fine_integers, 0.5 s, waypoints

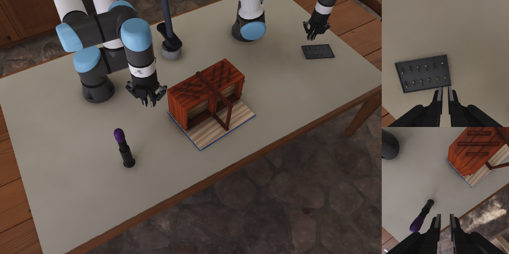R 477 -317 322, 0 0 -100, 62 78 0, 17. L 329 615 97, -1 -2 -100, -56 -83 2, 10. Camera 1093 -509 1119, -48 27 -83, 49 87 0
47700,-31728,32160,-10355,-29653,-49,1696,32857,61543,9664,29887,-9076,-67,967

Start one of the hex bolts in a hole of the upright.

47705,-31724,32163,-10346,-29645,-34,1696,32633,64126,7866,30682,-6737,-49,984
